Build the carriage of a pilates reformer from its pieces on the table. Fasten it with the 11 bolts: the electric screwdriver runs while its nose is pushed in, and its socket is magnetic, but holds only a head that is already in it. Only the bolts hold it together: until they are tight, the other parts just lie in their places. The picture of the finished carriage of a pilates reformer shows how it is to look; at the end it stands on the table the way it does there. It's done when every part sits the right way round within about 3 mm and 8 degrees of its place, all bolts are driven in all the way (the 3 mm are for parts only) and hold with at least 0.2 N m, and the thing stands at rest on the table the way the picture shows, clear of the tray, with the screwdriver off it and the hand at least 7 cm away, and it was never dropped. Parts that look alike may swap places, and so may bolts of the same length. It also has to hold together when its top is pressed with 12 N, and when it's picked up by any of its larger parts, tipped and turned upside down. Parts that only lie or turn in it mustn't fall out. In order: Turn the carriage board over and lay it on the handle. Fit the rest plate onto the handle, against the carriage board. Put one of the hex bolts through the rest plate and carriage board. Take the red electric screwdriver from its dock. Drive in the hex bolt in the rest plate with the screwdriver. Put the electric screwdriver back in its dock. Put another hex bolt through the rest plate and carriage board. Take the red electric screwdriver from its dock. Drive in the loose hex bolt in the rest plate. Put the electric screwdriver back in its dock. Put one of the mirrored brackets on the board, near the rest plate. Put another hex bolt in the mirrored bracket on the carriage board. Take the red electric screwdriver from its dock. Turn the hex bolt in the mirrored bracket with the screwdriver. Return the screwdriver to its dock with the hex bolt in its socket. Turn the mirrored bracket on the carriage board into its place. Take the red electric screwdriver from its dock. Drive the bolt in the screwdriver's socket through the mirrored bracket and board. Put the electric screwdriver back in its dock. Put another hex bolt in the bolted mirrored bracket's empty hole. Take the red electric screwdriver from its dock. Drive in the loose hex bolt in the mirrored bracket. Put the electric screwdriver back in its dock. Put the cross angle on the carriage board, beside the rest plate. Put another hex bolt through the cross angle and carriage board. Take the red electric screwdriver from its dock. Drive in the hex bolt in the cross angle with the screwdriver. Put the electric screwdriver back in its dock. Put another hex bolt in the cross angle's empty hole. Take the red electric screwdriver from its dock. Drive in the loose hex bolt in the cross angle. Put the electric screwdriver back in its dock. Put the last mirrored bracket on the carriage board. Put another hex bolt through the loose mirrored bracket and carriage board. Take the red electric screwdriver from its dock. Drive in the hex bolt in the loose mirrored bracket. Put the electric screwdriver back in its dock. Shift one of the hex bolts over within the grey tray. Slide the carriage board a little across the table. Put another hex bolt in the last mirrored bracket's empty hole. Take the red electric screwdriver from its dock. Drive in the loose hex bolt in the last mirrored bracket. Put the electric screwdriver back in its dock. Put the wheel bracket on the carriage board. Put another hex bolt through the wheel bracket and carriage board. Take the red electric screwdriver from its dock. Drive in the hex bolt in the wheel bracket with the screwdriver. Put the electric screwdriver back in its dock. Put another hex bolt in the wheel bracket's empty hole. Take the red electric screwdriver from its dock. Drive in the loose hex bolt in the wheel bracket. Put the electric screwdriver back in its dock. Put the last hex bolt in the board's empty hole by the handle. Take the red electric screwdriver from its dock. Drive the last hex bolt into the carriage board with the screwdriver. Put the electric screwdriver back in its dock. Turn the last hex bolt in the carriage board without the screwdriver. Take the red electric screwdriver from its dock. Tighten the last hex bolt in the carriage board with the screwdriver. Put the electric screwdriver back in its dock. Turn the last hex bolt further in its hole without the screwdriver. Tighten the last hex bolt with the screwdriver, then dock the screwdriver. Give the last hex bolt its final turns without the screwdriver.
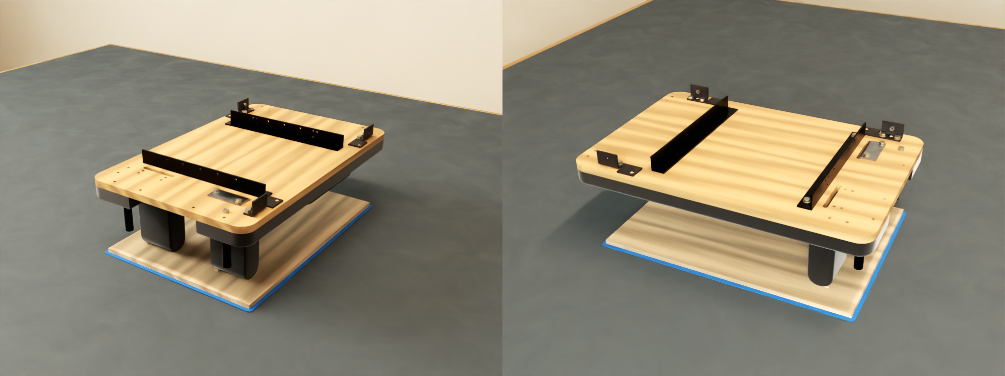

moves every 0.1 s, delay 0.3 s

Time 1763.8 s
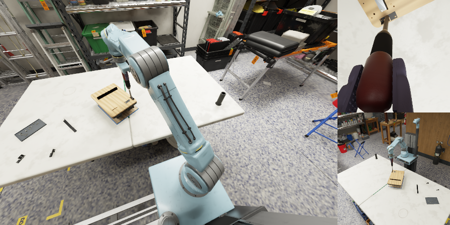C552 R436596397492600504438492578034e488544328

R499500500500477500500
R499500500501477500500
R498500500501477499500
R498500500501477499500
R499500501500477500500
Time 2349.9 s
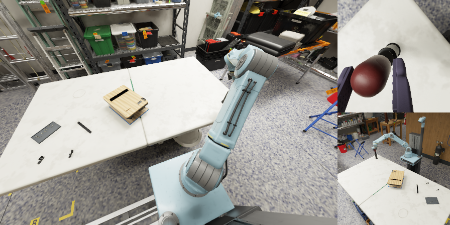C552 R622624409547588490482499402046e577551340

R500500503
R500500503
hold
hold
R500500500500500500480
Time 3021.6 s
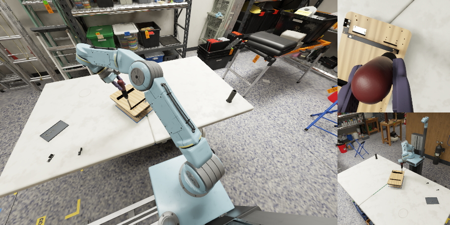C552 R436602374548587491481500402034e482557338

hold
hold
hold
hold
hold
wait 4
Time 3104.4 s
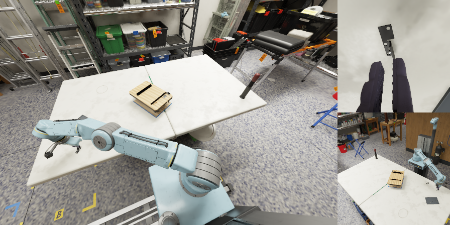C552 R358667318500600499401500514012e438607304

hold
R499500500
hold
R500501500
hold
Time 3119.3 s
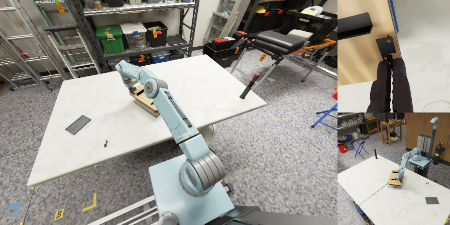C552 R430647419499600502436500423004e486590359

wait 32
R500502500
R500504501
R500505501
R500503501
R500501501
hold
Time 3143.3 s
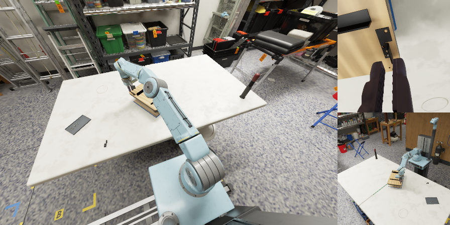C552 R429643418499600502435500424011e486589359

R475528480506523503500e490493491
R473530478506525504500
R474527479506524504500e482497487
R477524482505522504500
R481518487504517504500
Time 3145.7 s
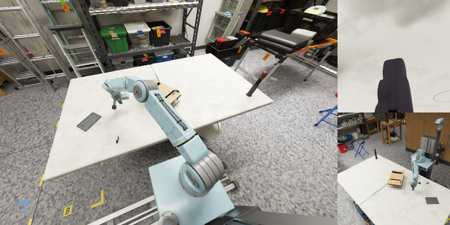C552 R408662403495598519402500478000e478586352

B499562500
B500560501
B500555501
B499546500
B499539500
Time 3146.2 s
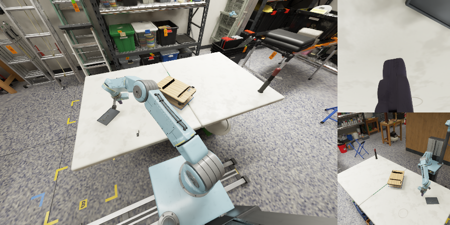C552 R409661403495598520402500478000e479586352

B500529500
B500519500
B500508500
hold
hold
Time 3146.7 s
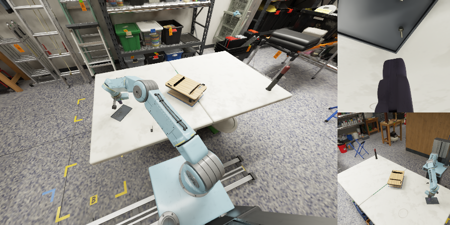C552 R409662403496598519402500478000e477585351

hold
hold
hold
hold
hold
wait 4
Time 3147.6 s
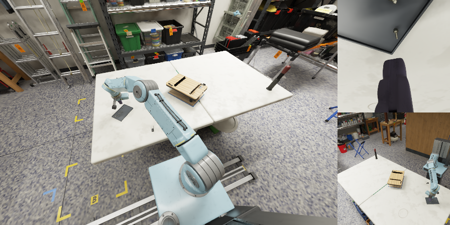C552 R409662403495598519402500478000e475586351

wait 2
R499501500
R496504499
R494508498
R496510498
R499511499
R500510500
R499508500
R500504500
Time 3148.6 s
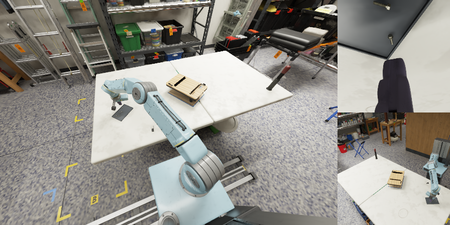C552 R407665402496598519402500478000e474588350

R501502500
hold
R500501500
hold
hold
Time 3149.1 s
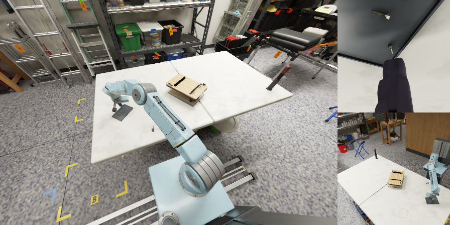C552 R407668402495598519402500478000e473590351

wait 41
R500501501
R500503501
R500504501
R501504501
R501504501
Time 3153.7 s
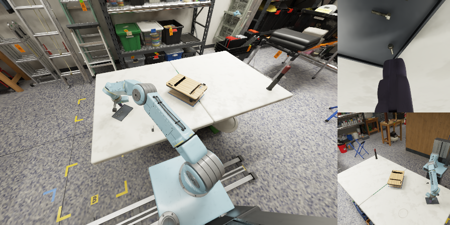C552 R407668402495598519402500478000e473590351

R501503501
R500502500
R500502500
hold
R500501500
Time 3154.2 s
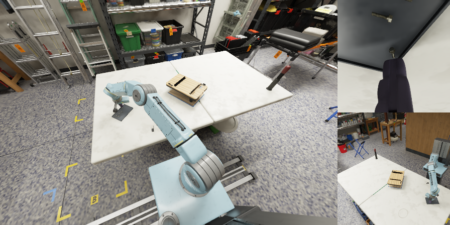C552 R407671403496598519402500478000e473592351

R500501501
R499502501
hold
hold
hold
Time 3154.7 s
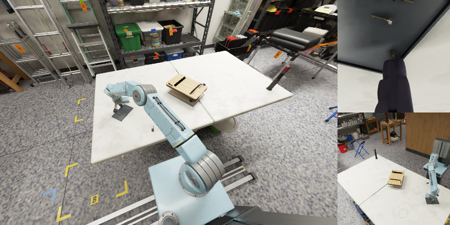C552 R407671403495598519402500478000e473592351

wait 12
R500500499
R501501497
R501501495
R502500494
hold
R501499499
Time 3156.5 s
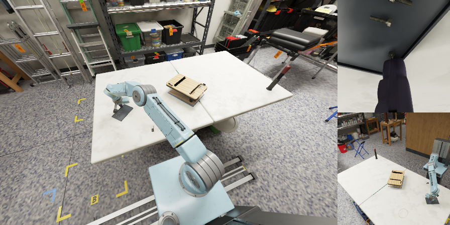C552 R407672402495598519402500478000e473592351

R500498500
R500495501
R499493501
R499492501
R499493500
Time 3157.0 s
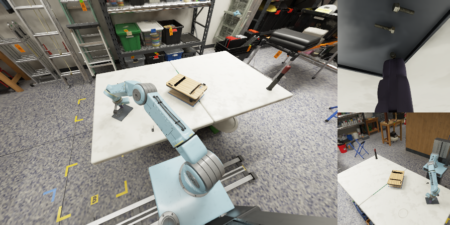C552 R408671401496598519402500478000e474590351

hold
hold
R500500500
hold
hold
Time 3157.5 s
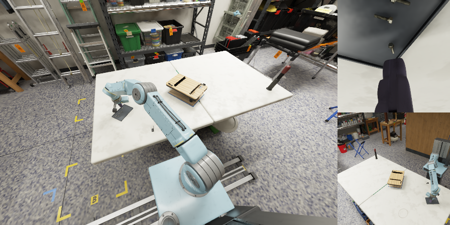C552 R407668401495598519402500478000e474589350

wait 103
R500496500500499500500
R499490499501497500500
R498489499502492499500
R497494498504485497500
R496499498507479495500
R494499498508474494500
R493500497509471493500
R493501496510470492514e499495497
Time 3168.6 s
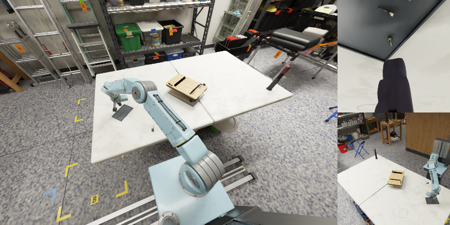C552 R407665400495597522406503465000e474586349

R493500496510470491511
R493499497510471491500
R492499496510471490500
R493499496510471489500
R493500497511472488500
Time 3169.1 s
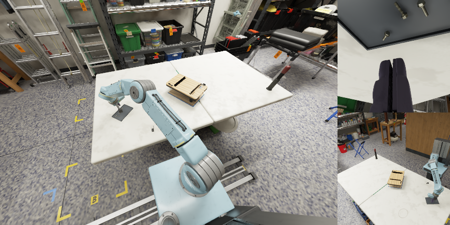C552 R403665399493593536439524425010e473583347

R493500496511472487500
R493499496511473486500
R493498497511474486500
R493499497511474485500
R493500497512474484500
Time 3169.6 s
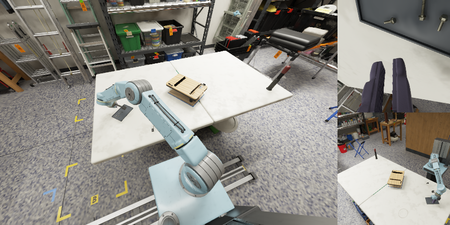C552 R399664397490587549494548413011e469581343

R492499498512475483500e493500492
R492498498512475483500
R493499498512476482500
R492499496512477481500
R492499496512477481500
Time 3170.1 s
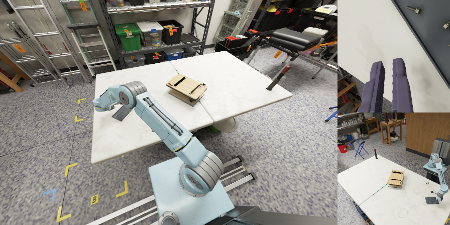C552 R395664396487578561550558436011e464580338

R494499496512478481500
R494499496513478479500
R493499496513479478500
R493499497512482480500
R494498497511484482500
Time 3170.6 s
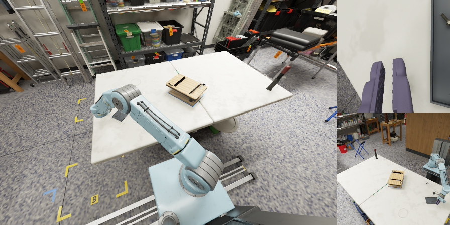C552 R391663394484568571588542479011e459580331

R495499497509487485500
R496499498507490489500
R497499499504494493500
hold
hold
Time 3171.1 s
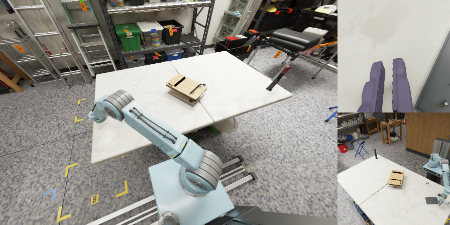C552 R388663392482558579598507517011e453581324

R500501500500500500500
hold
R500500500
hold
hold
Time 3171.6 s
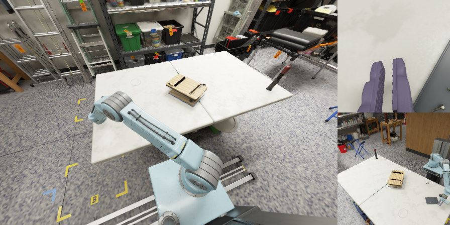C552 R387663392481557580597500523011e452582323

hold
B500495500
B500482500
B500467500
B501457500
B501454500
R500500500 B500460500
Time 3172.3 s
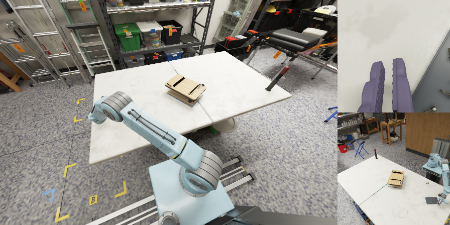C552 R387663392482557580597500522011e451582323

B500472500
B500488500
hold
hold
hold
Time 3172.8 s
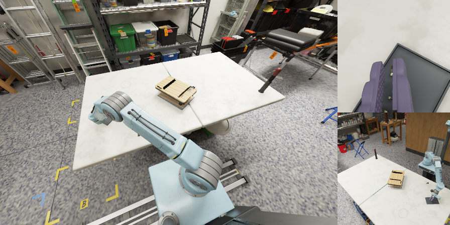C552 R387663392481557580597500523011e451582323

hold
hold
hold
hold
hold
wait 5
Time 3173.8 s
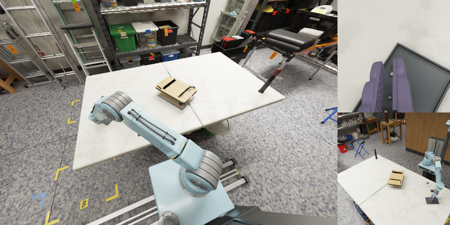C552 R387663392481557580597500523011e452582323

R500502500
R499506500
R498509499
R499511500
R500510500
R500507501
R500505500
R501504500
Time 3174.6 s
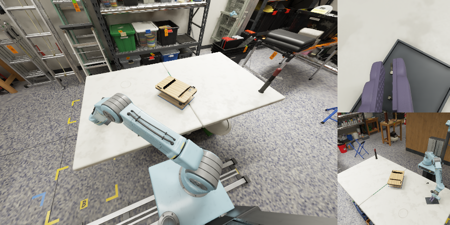C552 R386666392481557580597500522011e451585323

R500503500
R500501500
hold
hold
hold
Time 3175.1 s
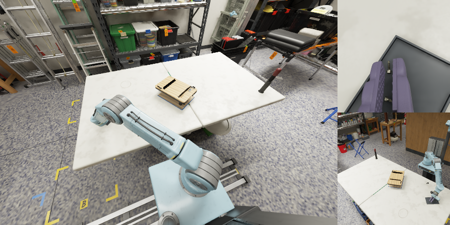C552 R386669392481557580597500523011e451587323

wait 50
R498501500500502500500
R497502499500503500500
R497503498500503500500
R499503498500503500500
R499504499
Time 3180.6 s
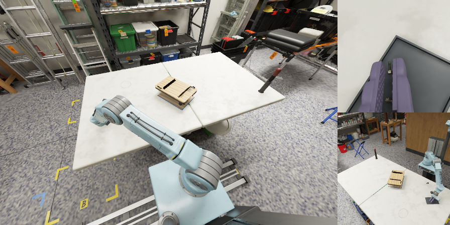C552 R386669392483557581598500521011e450587323

R499504499
R500503500
R500502500
hold
R500501500
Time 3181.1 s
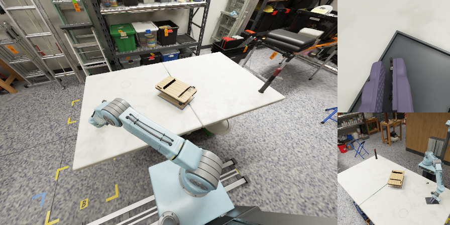C552 R385671391485557581598500518011e449590322

R500501500
R500501499
R500501499
R500501500
hold
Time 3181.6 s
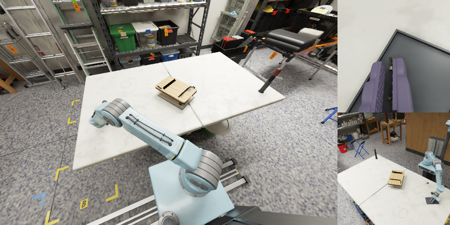C552 R385672391485557581598500518011e449591322

R500502500
R499502500
hold
R500500500
hold
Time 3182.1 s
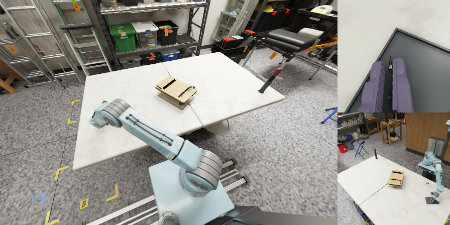C552 R385672391485557581598500518011e449591322

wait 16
R499500501
hold
hold
R500501500
R500501500500500500497
hold
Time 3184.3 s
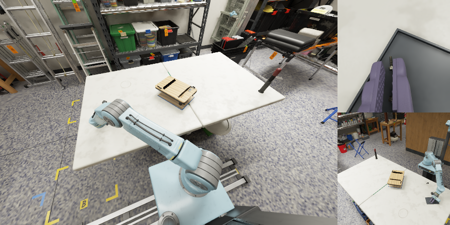C552 R385672391485557581598500518011e449592322

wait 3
R500500500
R500499500
hold
R500498500
R500496500
R500495500
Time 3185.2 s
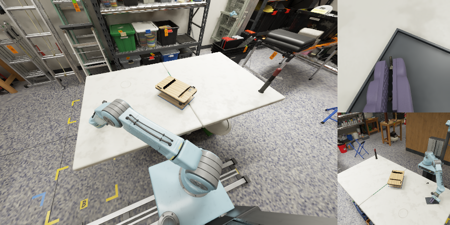C552 R385672391485557581598500518007e449591322

hold
R500499500
hold
hold
hold
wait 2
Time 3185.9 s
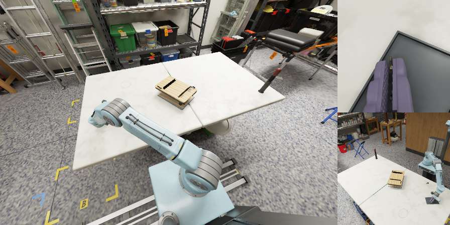C552 R385671391485557581598500518007e449590322

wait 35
R500498500
R501491501
R505486503498501501500
R515485507494502505500
R527487512490504508500
R537488517486506511500
R543490521482508512500
R547490523481509513500
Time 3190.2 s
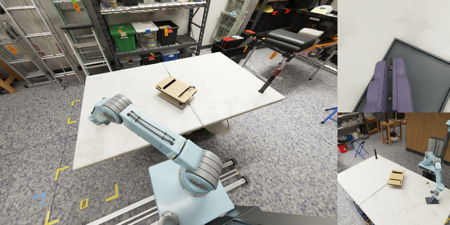C552 R388666393485559579599504516007e452584324

R548490523481509513500e553476538
R548489523480510512500
R547488525480510511500
R546488524480511510500
R545488523480511509500
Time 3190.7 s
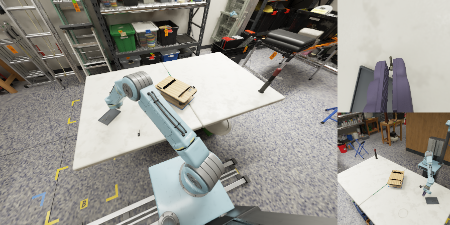C552 R411660403479577560596528497007e475568341

R544488522479511509500
R545489523479512508500
R546490524479512507500
R546491523479512506500
R546489523479512505500
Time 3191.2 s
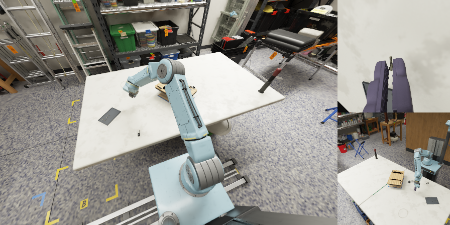C552 R436653416473590534585539465007e507566358

R547486523478513504500
R545486522479513503500e520523511
R544487522480512502500
R541491520481510501500
R534493516483509501500
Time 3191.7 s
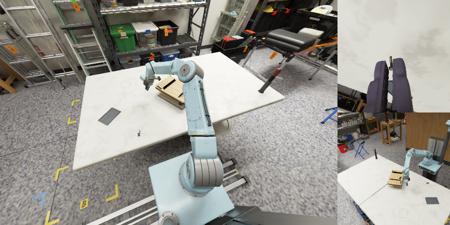C552 R462647428468594505569527433007e529575367

R526495511487507500500
R519497508491505499500
R511502504495503499500
R504506501
R502504500499500500500
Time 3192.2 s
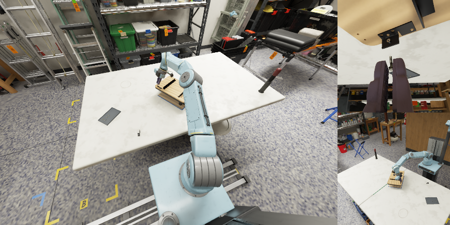C552 R482641438463591480554504416007e530589372

R501503499
hold
R500500500
hold
hold
